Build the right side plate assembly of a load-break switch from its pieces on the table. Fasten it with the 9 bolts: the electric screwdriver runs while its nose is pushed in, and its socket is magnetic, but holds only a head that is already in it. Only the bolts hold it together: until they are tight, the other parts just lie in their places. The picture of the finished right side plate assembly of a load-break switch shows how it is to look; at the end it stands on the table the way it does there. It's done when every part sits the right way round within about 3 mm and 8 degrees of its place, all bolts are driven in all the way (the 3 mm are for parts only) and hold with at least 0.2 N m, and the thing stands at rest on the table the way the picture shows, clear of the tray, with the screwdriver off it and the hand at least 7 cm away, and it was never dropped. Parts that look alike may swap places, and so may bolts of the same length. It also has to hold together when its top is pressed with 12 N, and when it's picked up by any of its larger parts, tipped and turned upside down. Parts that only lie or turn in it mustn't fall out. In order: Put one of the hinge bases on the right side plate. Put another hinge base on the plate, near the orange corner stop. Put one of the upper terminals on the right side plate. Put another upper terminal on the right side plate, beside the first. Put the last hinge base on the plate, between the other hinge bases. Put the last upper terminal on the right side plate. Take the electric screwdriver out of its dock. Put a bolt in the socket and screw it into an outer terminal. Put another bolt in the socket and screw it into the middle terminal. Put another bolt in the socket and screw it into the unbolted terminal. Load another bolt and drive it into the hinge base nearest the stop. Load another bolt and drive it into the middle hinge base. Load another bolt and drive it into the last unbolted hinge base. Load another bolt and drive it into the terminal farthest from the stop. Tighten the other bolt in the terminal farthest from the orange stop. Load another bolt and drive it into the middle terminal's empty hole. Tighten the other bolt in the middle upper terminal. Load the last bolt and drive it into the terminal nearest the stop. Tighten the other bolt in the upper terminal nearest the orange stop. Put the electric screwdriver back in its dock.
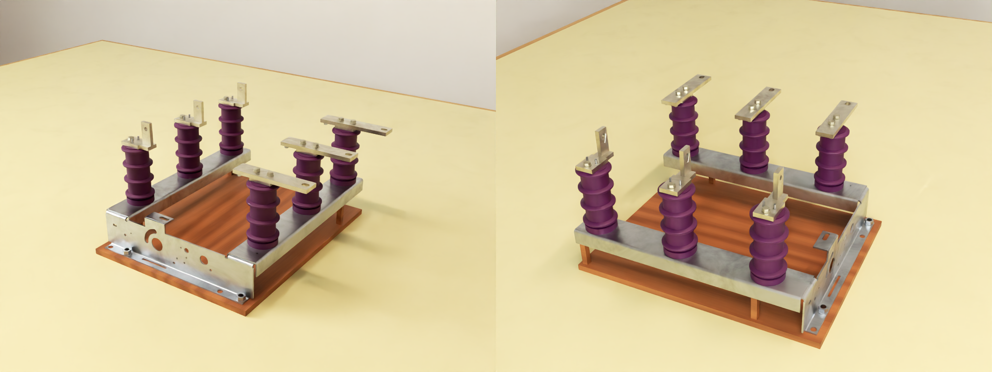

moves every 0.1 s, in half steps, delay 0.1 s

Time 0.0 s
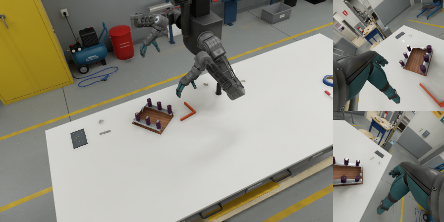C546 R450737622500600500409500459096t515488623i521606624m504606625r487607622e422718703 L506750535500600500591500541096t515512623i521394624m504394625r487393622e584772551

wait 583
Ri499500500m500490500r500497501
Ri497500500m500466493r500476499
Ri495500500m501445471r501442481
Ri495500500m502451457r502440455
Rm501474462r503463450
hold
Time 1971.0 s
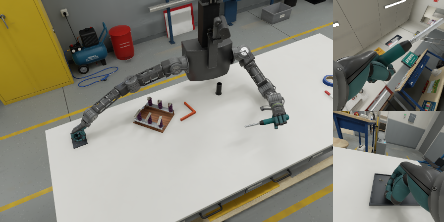C546 R319834513495594465401492493000t518539606i519553608m506543574r490541566e414777592 L628769465510548413533581548000t536437603i520464570m505466570r491468564e653813593

Rr500500497
Rm500500497
Rm500500497r500500497 Lm501488489
R502506500m500500497r500500497
Rm500500497
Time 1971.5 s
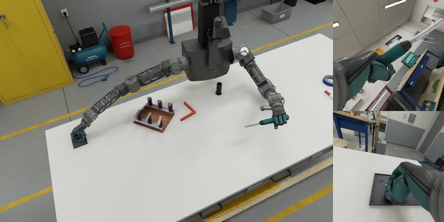C546 R319834513495594465401492493000t518538605i520552607m506543570r490541563e414777592 L628769465510548413533581548000t536437603i520464570m506466570r491468564e653813593

Rr500501498
Rm500501498
Lm500489489
hold
Lm499489489
hold
Re509532494
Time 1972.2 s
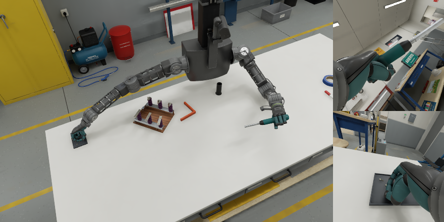C546 R319834513495593465401492493000t518538605i520552607m506544566r490542559e414778591 L628769465510548413533581548000t536437603i520464570m506465570r491468564e653813593

hold
hold
hold
hold
hold
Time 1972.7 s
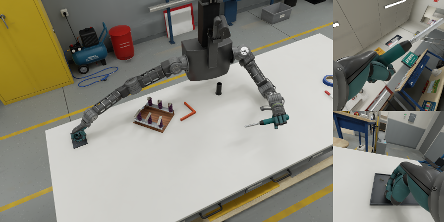C546 R319834513495594465401492493000t519538604i520552607m506544566r490542559e415781591 L628769465510548413533581548000t536437603i520464570m505466570r491468564e653812593

R500504502
R500502502
R502498501
R502494501
R500488500
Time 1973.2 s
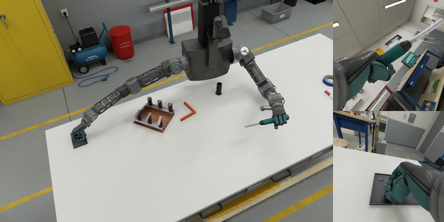C546 R319834513495594465401492493000t518538605i520552607m506544566r490542559e415781591 L628769465510548413533581548000t536437603i520464570m505466570r491468564e653812593

R500482498t500502500
R500478498 Lm500489488
R500476500i500498499 Lr500491489
R500480502
R500488500t500502499
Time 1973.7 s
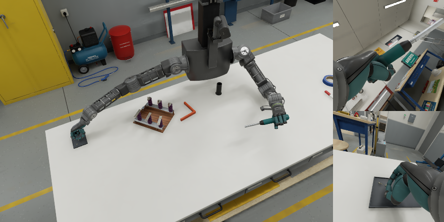C546 R319828513495594465401492493000t518538606i519551607m506544566r490542559e414779593 L628769465510548413533581548000t536437603i520464570m505466570r491468564e653812593

R500494500
Rt500503499
Lr499491489
hold
hold
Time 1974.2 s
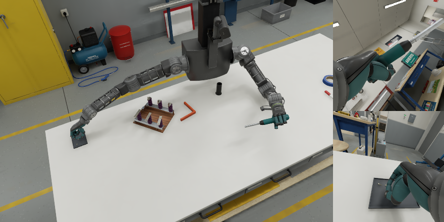C546 R319827514495594465401492493000t518539606i519552608m506544566r490542559e414778594 L628769465510548413533581548000t536437603i520464570m505466570r491468564e653812593

Li502492486
hold
hold
hold
Lm500488489
Li501491487
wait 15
Ri500498499
hold
hold
Rt501503498
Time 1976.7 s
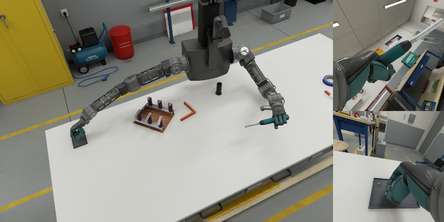C546 R319827514495594465401492493000t518539606i519552608m506544566r490542559e414778594 L628769465510548413533581548000t536437603i520464570m505466570r491468564e653812593

hold
hold
hold
hold
R501496498 L500494500
R501488498 L500488500i501491488
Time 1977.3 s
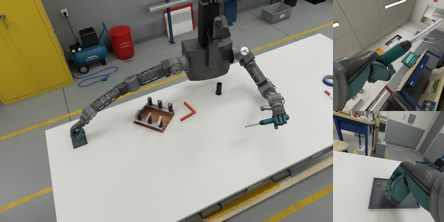C546 R319827514495594465401492493000t518539606i519552608m506544566r490542559e414778594 L628769465510548413533581548000t536437603i520464570m505466570r491468564e653812593

R500478500t500503498e500476498 L500478500e500480500
R500470500e501464496 L500468500e500468502
R500462498e501458498 L500460498r499491490e500458502
R500460500e501456498 L500456498e500456500
R500448500e500448500 L502446500e500448500
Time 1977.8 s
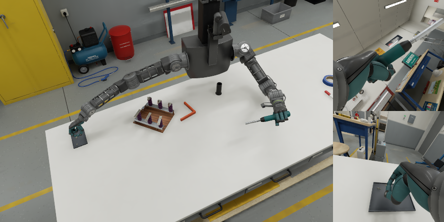C546 R319820513495594465401492493000t518539606i519552608m506544566r490542559e413771593 L628762465510548413533581548000t536437603i520464570m505466570r491468564e653806593

R500440500e500440500 L500440500e500440500
R502436500e501434498 L500434500e499434502
R502432500e503430497 L500430500e497426505
R502428500e505428497 L500428500i502491487e494420508
R502426500500498500500e507426494 L500424500e490414511
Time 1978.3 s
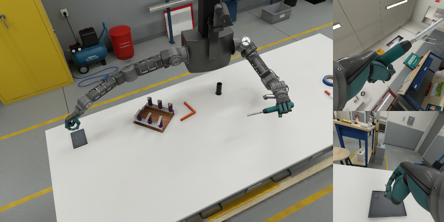C546 R319802513495594465401492493000t518539606i519552608m506544566r490542559e413755594 L628744465510548413533581548000t536437603i520464570m505465570r491468564e654791591

R502426500e509424494 L502424500e487408515
R500424502e511424493 L502424500e484404518
R502428501e511426493 L500426500e479402524
R502430501e513428493 L500428500r499491489e474402527
R504432499e513428493 L500434502e468404530
